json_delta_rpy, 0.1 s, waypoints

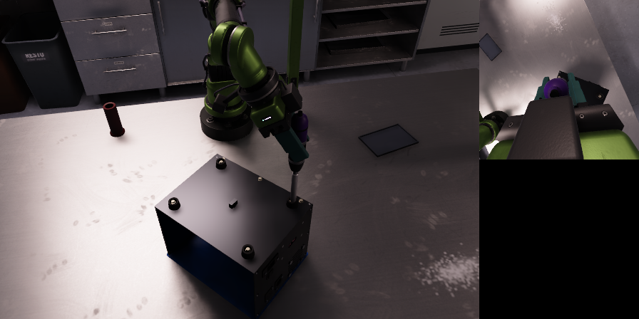R 512 93 1102, 14 48 -86, 97 -26 1, 34. Camera 1039 -63 1587, -72 7 -69, 13 99 -4

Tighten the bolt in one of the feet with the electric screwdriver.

{"arm": {"position": {"x": 0.0, "y": 0.0, "z": -4.0}, "rotation": {"roll": 0.9, "pitch": 0.4, "yaw": -0.1}, "grip": 0.00}}
